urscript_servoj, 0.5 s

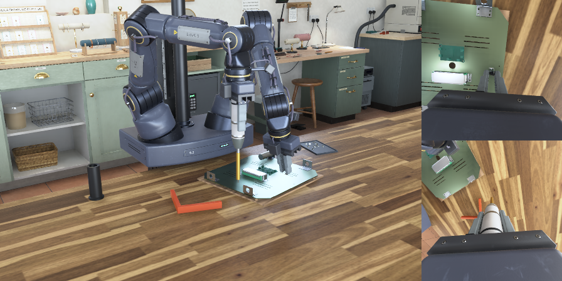R joints -4 40 19 64 -31 85 -54, 565 -149 270, 0 0 -100, 98 -21 0, 35. L joints -35 57 -22 87 -16 55 -47, 491 86 68, -6 25 -97, 98 20 0, 13. Torso joints 481. Base. Camera 1546 -836 614, -81 50 -31, 53 85 -2
servoj([-0.0719, 0.6994, 0.3258, 1.1185, -0.5392, 1.4856, -0.9444]) # right
rq_move(174) # right
servoj([-0.6089, 0.9909, -0.3847, 1.5143, -0.2742, 0.9637, -0.8196]) # left
rq_move(225) # left
set_torso([0.481])
set_base([0.000, 0.000, 0.0000])

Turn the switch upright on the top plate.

servoj([0.0611, 0.4820, 0.2889, 1.3284, -0.4799, 1.4387, -0.9008]) # right
rq_move(255) # right
servoj([-0.3404, 0.8093, -0.2048, 1.6636, -0.1442, 0.7015, -1.0611]) # left
rq_move(233) # left
